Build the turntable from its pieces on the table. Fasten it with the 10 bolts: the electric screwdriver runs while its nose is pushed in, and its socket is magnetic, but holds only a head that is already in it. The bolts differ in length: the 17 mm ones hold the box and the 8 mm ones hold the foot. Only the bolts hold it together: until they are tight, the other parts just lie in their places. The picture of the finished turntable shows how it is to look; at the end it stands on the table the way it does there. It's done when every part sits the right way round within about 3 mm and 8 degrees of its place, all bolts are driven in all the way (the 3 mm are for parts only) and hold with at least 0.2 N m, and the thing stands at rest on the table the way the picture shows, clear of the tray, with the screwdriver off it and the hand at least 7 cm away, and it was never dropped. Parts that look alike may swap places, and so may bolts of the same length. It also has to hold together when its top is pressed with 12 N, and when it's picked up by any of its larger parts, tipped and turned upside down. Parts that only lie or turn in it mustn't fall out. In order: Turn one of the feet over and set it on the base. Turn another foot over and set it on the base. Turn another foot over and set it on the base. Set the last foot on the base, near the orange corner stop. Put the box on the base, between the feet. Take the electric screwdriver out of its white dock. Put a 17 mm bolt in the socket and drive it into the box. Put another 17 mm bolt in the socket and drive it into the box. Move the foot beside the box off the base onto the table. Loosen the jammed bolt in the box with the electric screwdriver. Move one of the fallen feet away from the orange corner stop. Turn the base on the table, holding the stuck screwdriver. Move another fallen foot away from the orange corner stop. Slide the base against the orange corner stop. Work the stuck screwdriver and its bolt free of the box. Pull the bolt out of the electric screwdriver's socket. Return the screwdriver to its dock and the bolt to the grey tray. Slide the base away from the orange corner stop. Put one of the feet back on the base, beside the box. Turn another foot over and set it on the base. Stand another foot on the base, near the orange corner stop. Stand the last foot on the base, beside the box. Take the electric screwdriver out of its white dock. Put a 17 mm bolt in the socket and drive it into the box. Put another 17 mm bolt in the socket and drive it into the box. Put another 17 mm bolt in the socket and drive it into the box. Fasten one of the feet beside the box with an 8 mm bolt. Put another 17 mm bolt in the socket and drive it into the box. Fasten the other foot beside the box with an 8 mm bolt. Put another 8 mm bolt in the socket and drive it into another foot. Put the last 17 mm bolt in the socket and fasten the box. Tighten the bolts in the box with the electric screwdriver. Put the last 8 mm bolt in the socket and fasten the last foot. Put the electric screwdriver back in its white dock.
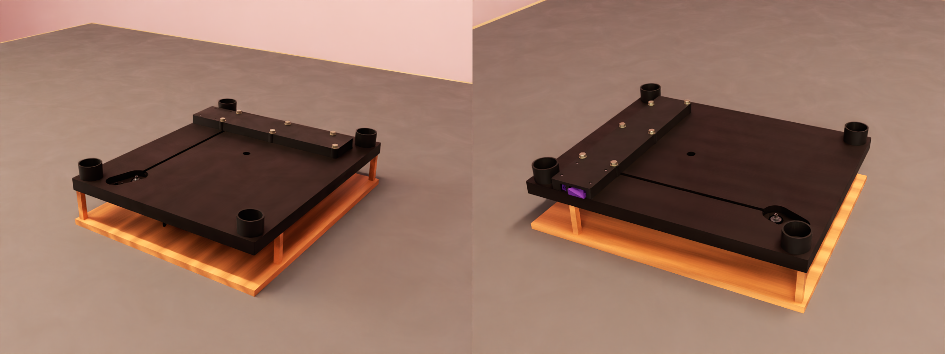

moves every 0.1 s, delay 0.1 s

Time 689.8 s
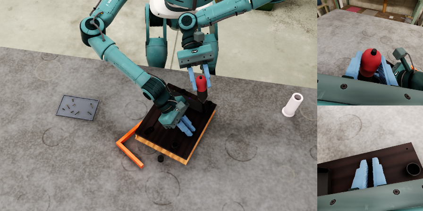C557 R531753385560570461448497414011e444702455 L537706397518541410402518488034e594663465

hold
hold
hold
hold
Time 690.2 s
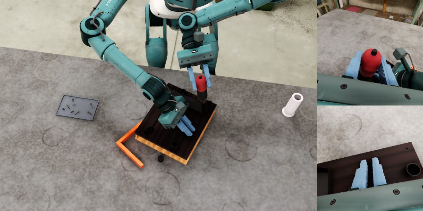C557 R531753385560570461448497414011e444702455 L537706397518541410402518488034e594663465

hold
hold
L484507499
hold
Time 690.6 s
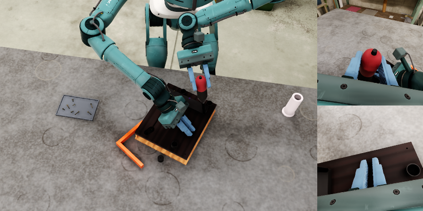C557 R531753385560570461448497414011e444702455 L537706397518541410402518488033e594663465

hold
L484507499502504500500
hold
hold
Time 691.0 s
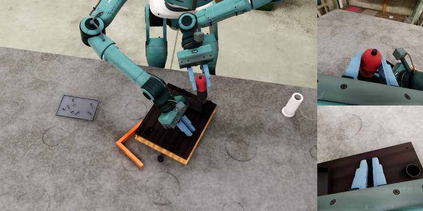C557 R531753385560570461448497414012e444702455 L537706397518541410402518489034e594663465

hold
hold
hold
hold
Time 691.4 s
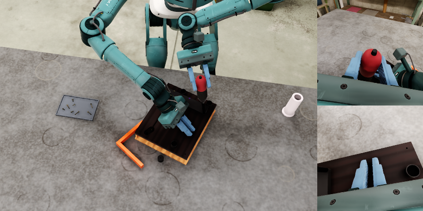C557 R531753385560570461448497414011e444702455 L537706397519541411402518488033e594663465

hold
hold
hold
hold
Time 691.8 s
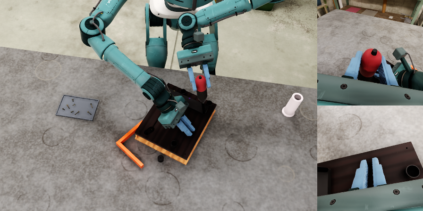C557 R531753385560570461448497414011e444702455 L537706397518540410402518489034e594663465

hold
L484506500
L483507500502503501500
hold
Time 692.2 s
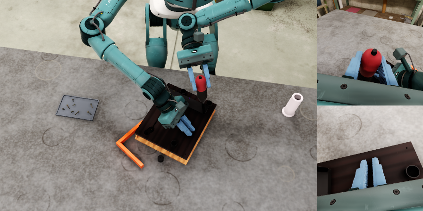C557 R531753385560570461448497414012e444702455 L537706397518540410402518488034e593663465

L483507500502502501500
L482508500
L482508500503504501500
hold
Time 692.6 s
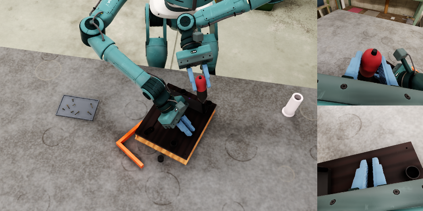C557 R531753385560570461448497414012e444702455 L537706397520540411403518486034e593664465

hold
hold
hold
hold
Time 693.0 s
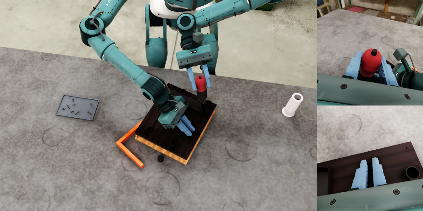C557 R531753385560570461448497414012e444702455 L537706397520541411403518486034e593664465

hold
hold
hold
hold
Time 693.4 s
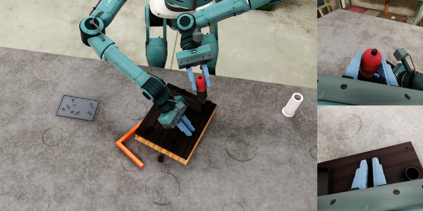C557 R530753385560570461448497414011e444702455 L537707397521541411403518486034e592664465

hold
L482507500
hold
hold
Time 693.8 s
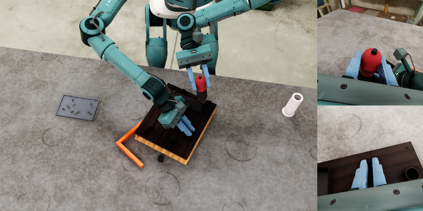C557 R531753385560570461448497415012e444702455 L537706397520541411403518486034e593664465

hold
hold
hold
hold
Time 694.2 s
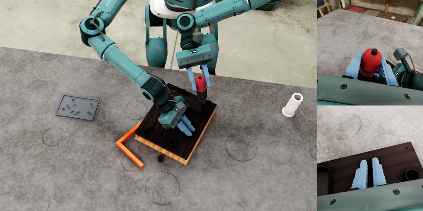C557 R531753385560570461448497414012e444702455 L537706397520540411403518486034e592664465

hold
hold
hold
hold
